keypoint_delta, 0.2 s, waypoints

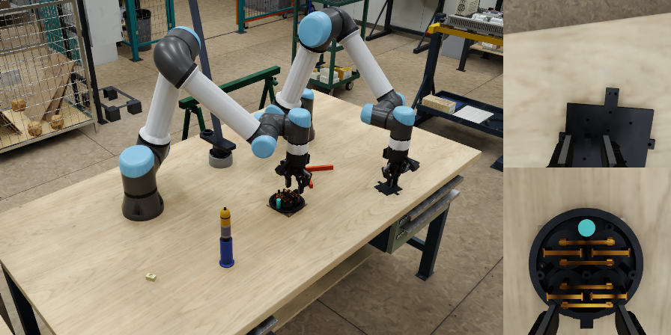R 157 996 1508, -2 100 0, -67 -1 74, 53. L 546 1034 1606, 0 100 0, -81 0 -59, 26. Camera 1067, 0 52 85, 100 0 0

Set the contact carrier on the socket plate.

R501500500498499500498499500 L500501500520499515478499485
